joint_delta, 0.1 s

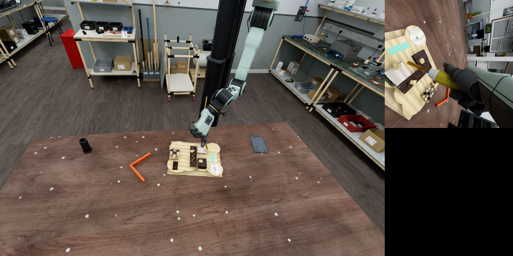R joints 82 20 93 -22 -71 -39, 65 -643 932, -67 -21 -71, 46 -87 -18, 0, tips 80 114 95, 28 41 85, 7 38 70, -16 37 60. Torso joints 686. Base. Camera 407 -1215 1592, -37 64 -68, 82 57 9

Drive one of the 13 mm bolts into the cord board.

R488490533544397537500t498500501i500500497m500504499r500505498 B500500500
